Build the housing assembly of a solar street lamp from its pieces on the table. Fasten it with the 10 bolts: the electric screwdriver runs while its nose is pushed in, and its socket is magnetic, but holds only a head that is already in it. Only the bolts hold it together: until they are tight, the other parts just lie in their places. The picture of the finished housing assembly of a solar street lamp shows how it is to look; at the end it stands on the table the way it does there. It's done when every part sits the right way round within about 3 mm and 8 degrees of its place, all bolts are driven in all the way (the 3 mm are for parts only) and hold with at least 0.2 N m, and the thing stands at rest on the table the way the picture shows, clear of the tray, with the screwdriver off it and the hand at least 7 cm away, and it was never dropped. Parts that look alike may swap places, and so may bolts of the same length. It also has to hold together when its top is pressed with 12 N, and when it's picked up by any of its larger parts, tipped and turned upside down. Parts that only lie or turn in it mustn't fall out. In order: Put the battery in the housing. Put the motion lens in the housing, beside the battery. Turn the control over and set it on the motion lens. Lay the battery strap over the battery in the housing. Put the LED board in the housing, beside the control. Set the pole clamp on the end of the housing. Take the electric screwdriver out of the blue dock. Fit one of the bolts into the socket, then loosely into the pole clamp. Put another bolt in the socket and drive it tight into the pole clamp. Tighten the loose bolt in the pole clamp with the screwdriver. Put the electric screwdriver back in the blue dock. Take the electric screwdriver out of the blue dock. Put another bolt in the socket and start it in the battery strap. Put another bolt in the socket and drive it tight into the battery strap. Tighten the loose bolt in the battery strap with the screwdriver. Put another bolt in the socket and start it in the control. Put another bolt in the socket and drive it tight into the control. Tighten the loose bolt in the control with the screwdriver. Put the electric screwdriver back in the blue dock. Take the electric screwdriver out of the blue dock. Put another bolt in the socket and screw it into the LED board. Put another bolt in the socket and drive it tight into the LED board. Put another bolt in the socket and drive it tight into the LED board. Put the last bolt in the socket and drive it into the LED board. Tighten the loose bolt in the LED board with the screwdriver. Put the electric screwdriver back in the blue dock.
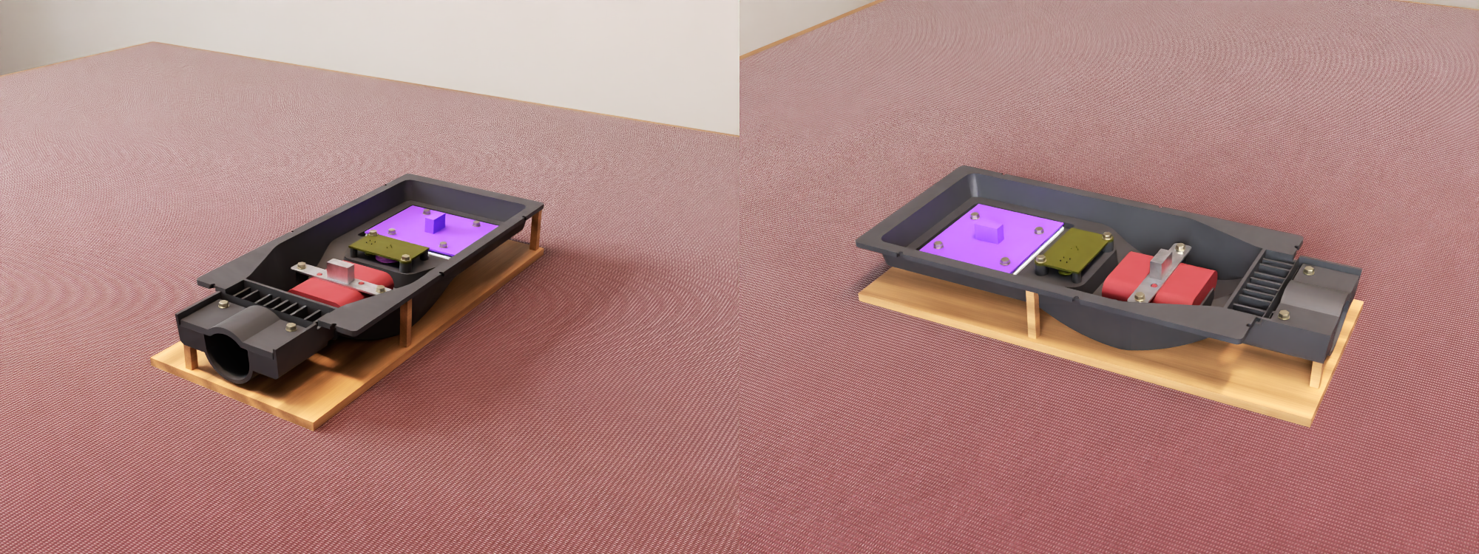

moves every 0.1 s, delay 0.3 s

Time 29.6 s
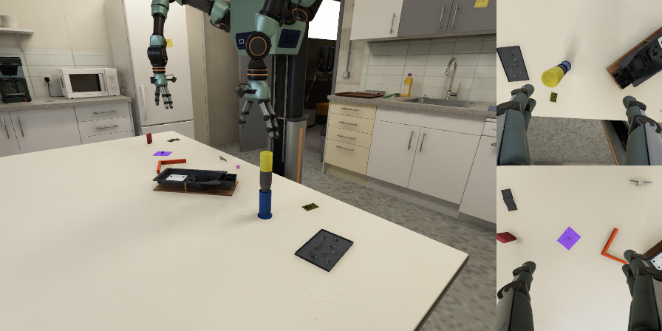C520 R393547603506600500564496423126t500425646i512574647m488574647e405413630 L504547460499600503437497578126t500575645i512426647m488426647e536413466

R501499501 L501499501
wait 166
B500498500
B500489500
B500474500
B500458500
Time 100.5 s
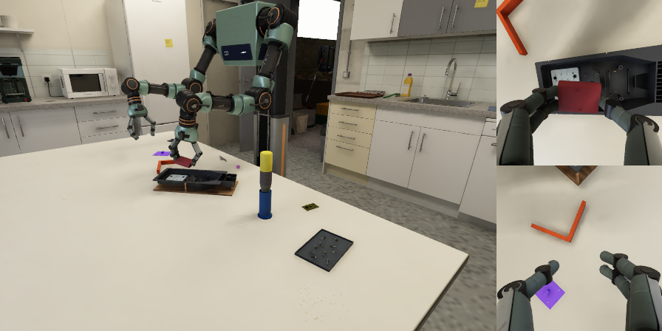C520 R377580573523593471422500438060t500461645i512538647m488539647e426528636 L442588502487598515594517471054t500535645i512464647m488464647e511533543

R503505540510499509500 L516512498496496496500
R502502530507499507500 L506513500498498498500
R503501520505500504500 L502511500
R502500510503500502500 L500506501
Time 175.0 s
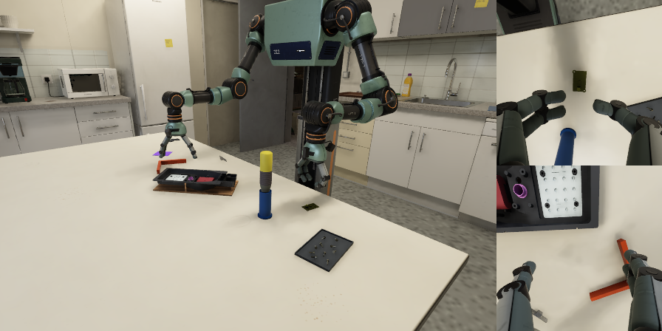C520 R423593534496600496401496513126t500425646i512574647m488574647e484525587 L553593457501600500545500411035t500527630i512475631m488475631e617531502

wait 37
Rt500503500i500497500m500496500 L500500501
R502499499498496499500t500512500i500488500m500488500 L500508501
R504500497496492498500t500512500i500488500m500488500 L499518500499499500500
R506500495495487497500t500510500i500489500m500489500 L499527500
R508500493493484496500t500507500i500489500m500489500 L499531501
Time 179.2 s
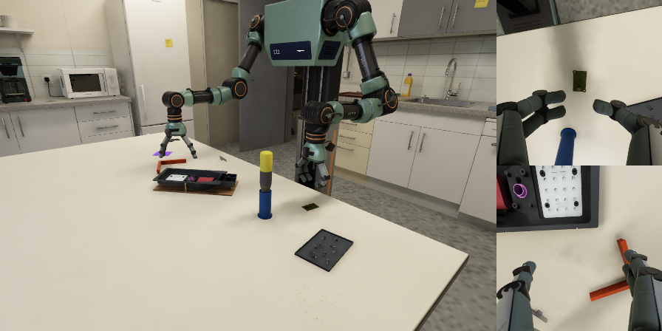C520 R423593534496600496401496513126t500425646i512574647m488574647e484525587 L553593457501600500545500411035t500527630i512475631m488475631e617531502

R508499492492483496500t500505500i500489500m500489500 L500526502
R508498491491483497500t500505500i500489500m500489500 L501518502
R508497491491482497500t500506500i500489500m500489500 L501509501
R509497492491483497500t500508500i500489500m500489500
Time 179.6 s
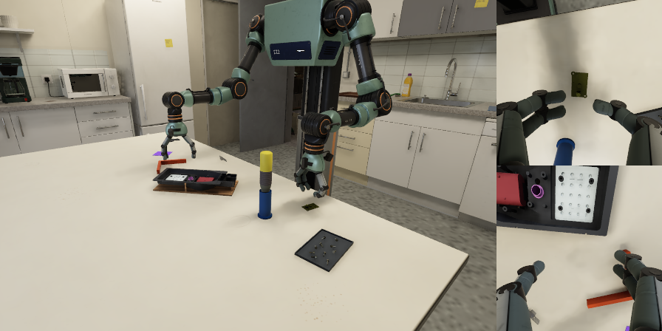C520 R426593531501599489400501496101t500440646i512558647m488558647e484525587 L552603457501600500546500411035t500527630i512475631m488475631e613533505

R508497492490483498500t500508500i500489500m500488500
R508497492489483499500t500509500i500489500m500488500
R508496492489483499500t500509500i500488500m500488500
R508495491489483499500t500509500i500488500m500488500
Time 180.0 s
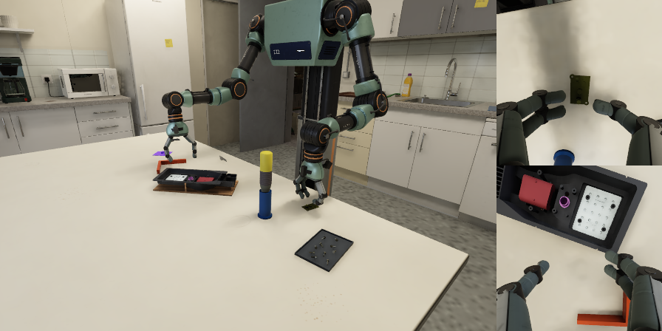C520 R430592527509597478404503472080t500447646i512544647m488544647e483525589 L552608457501600500546499411035t500527630i512475631m488475631e612533507

R507494491489483500500t500509500i500487500m500487500
R506493491488483501500t500511499i500487499m500487499
R506492492488484501500t500512499i500492499m500494499
R507492492488484501500t500513500i500494500m500494500
